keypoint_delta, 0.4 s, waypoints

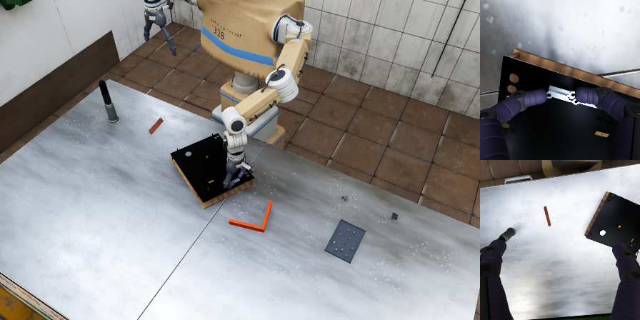R -299 847 1316, 0 100 0, 77 0 -64, 126, tips 0 -74 146, 0 74 147. L -17 1224 968, 0 100 0, -61 0 -79, 29, tips 0 24 130, 0 -22 131. Base. Camera 1270, 0 75 66, 100 0 0

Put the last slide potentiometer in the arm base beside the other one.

R500500500500500500500500500t500500500i500500500 L499503501509499511491499488t500494497i500508496
